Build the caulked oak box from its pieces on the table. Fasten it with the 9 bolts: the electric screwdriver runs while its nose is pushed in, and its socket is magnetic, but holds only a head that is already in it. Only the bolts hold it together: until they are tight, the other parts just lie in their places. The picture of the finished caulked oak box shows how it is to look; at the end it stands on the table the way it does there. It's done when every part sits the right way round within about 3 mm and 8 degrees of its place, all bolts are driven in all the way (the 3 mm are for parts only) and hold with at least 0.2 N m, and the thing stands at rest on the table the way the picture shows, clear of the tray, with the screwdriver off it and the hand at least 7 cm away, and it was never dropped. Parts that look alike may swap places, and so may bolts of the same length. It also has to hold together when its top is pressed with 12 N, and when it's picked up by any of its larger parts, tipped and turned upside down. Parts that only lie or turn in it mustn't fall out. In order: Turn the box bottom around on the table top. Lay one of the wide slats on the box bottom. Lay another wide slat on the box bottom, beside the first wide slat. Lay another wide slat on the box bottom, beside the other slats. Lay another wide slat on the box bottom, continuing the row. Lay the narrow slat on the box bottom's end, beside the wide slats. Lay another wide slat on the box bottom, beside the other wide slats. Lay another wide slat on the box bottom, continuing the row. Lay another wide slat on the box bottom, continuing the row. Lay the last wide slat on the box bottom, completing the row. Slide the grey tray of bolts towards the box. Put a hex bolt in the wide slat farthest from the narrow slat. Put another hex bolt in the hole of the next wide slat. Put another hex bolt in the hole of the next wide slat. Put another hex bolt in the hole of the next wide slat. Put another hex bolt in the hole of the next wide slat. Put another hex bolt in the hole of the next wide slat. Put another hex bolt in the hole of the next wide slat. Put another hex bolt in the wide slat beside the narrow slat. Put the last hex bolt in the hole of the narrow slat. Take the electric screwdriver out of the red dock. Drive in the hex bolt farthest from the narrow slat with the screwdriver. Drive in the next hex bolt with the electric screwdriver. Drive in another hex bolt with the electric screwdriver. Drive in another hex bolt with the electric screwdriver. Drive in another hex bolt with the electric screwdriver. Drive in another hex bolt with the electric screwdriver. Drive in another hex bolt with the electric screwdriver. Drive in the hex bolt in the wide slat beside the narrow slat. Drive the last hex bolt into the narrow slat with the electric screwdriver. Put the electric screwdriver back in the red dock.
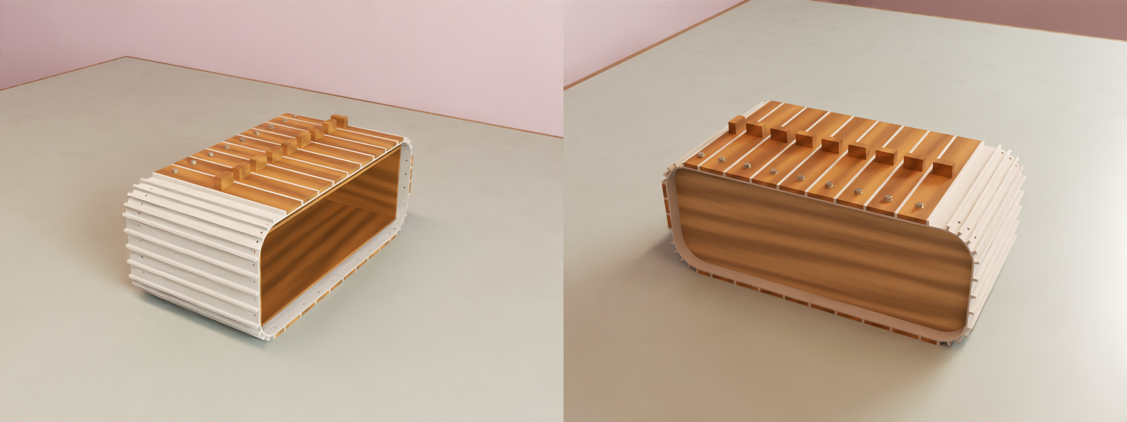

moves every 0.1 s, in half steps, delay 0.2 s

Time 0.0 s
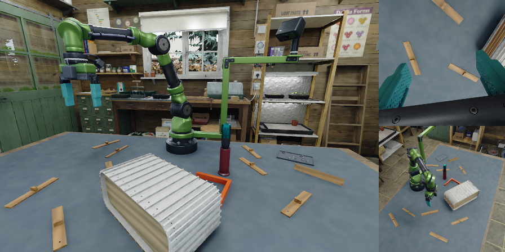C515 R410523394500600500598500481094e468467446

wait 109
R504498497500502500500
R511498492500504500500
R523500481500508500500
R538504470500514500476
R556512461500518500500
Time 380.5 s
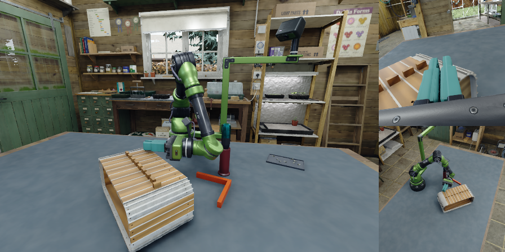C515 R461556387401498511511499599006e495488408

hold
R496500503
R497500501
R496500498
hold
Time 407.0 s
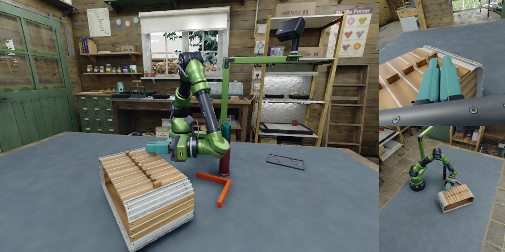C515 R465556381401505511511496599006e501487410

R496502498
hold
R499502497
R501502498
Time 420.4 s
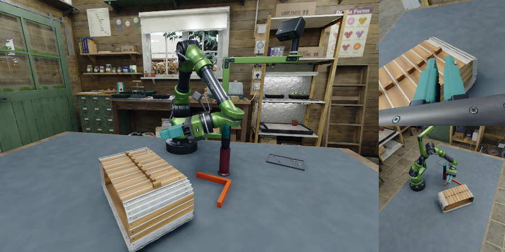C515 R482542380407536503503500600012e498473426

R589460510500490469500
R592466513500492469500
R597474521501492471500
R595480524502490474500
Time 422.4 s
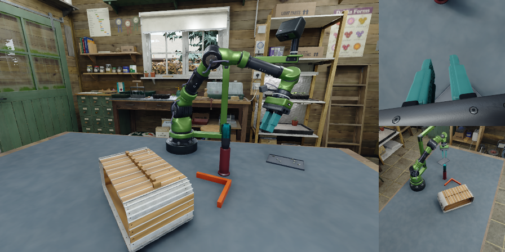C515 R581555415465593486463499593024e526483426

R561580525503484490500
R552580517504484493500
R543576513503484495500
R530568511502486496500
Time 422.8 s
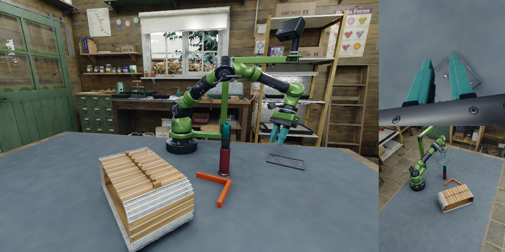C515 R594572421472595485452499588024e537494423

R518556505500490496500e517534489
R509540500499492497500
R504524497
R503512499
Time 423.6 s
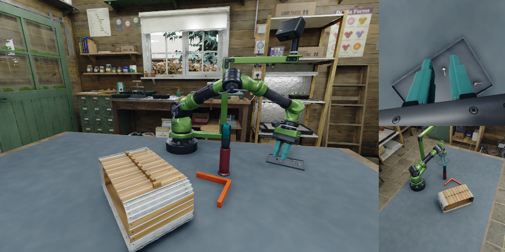C515 R599586422476596484445500583024e542503421

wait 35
R500500500500500500489
R500502500
R500506500501500498500
R500508500502500496500
R500508500503500495500
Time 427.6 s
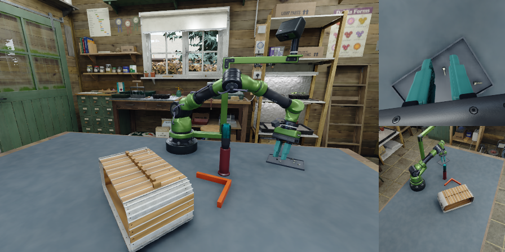C515 R600586422476596484445500583024e542503421

R500510500505500496500
R498512499
R498512499501500498500
R500512500
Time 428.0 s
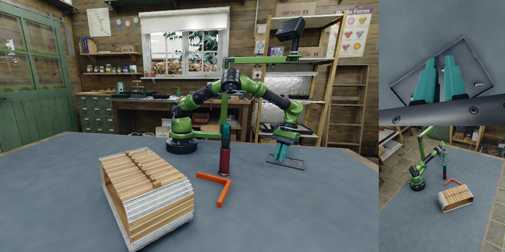C515 R599588422479597487445500583013e540503419

R500510500
R500510500
R500508500
R502506501
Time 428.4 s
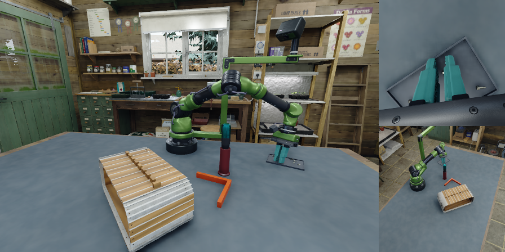C515 R599591422480597487445500583013e540504419

hold
R502506501500500500487
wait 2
R499506502
hold
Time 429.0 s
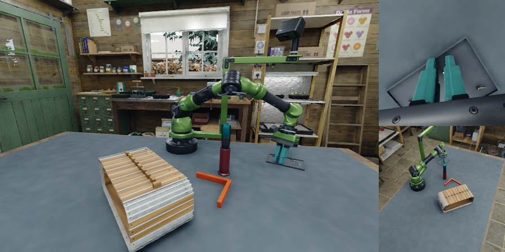C515 R600591422479597486445500584013e541504419

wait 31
R498504499
R497498501
R496490498499502502500
R492476494498506504500
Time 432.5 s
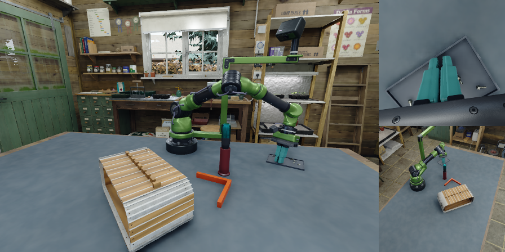C515 R599591422480597487445500583006e541504419

R481466484495512509500
R463458467492518516500
R449456456489522521500e488480505
R434458444487524525500
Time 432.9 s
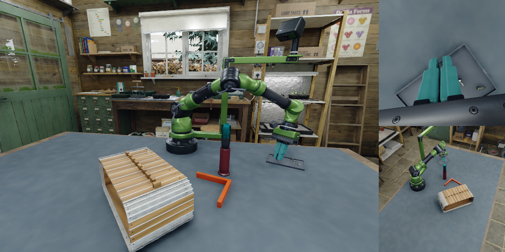C515 R595584418472595485452500588006e539500421

R426460438489524526500
R423462436492522525500
R419468434492520525500
R417468438493516523500
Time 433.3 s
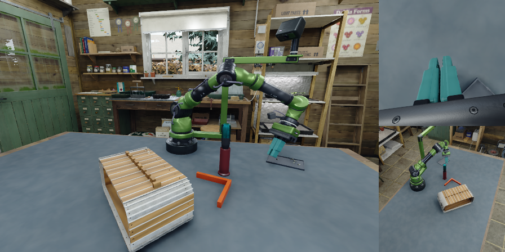C515 R579575405452587485469500595006e535495421

R415468443494514521500
R413470446496514521500e469484491
R414472449496512521500
R413472451496512521500
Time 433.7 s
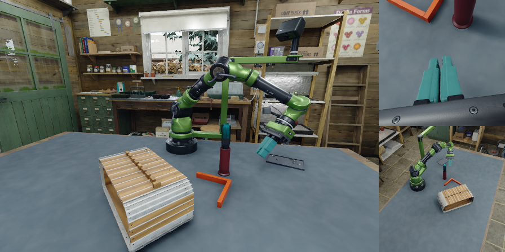C515 R560568392437577488481500598006e529491419

R410472452498512521500
R407472450498510521500
R402474454497510523500
R398476461497510523500
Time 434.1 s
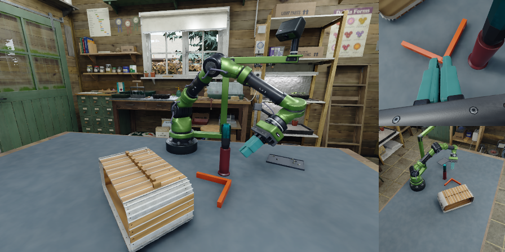C515 R540562381425566492489499599006e523487419

R397478468498510521500e470490493
R397480472497508523500
R396484478499508524500
R394486484501508525500
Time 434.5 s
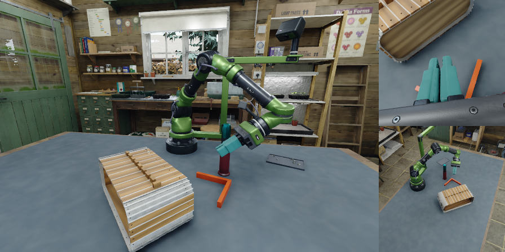C515 R517557373414551497497500600006e517485418

R393486490502508528500
R394486497501508530500e479502489
R397488503500508531500
R404494512501508537500
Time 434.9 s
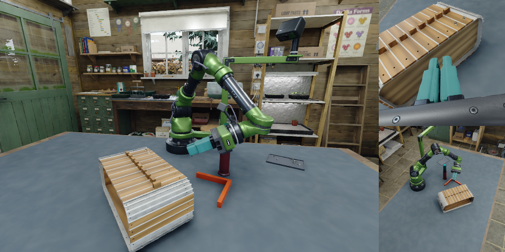C515 R493553371406533503503500600006e512484416

R416498515503508538500
R429500515502506535500
R447502516502504530500
R470504510502502521500
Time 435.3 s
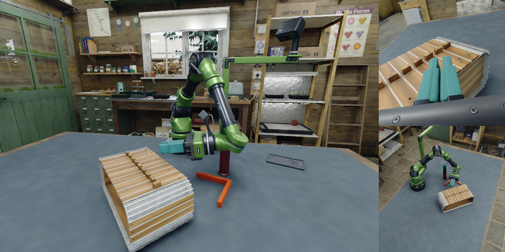C515 R473553374401506509509500600006e512488412

R487504504501502512500
hold
R500500500
hold
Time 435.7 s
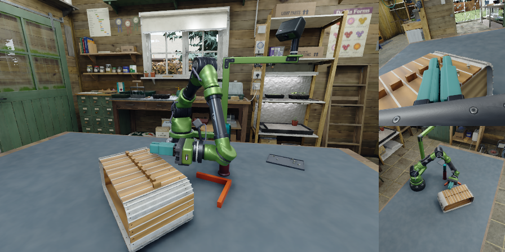C515 R469553375401495511511500599006e513491410

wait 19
R500502500
R500506500504500497500e491502495
R500512500506500496500
R500510500505500498500
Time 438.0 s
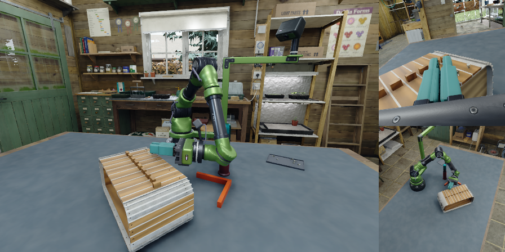C515 R469554375401496511511499599006e513491409

R500508500
R500506500
R498506499
R499506497
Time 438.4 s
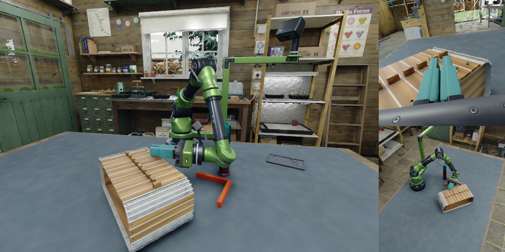C515 R469555375401496511511496599006e512492409

hold
R501506498
R503506499
R504506502
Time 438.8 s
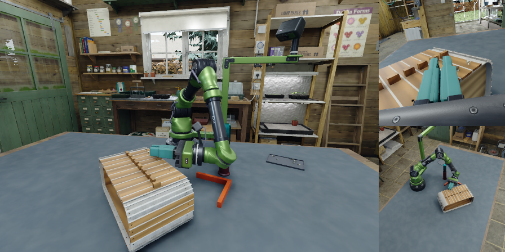C515 R469556375401495511511497599006e513493408

R503506504
R502506505
R499506506
R496506503
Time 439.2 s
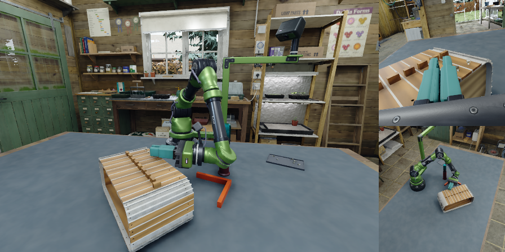C515 R469556375401495511511497599006e513493408

R496504500
R495504497
R496502495
R498502495
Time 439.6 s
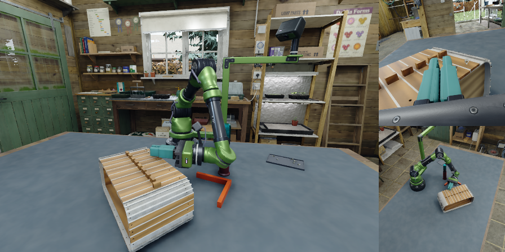C515 R469556376401496511511496599006e512493408

hold
R501504498
R502504501
hold
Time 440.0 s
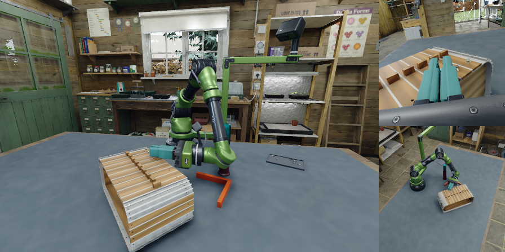C515 R469556375401496511511496599006e512493408

hold
hold
hold
hold
hold
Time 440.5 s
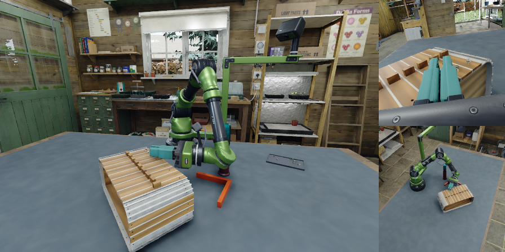C515 R469556375401495511511497599006e513493408

hold
hold
hold
hold
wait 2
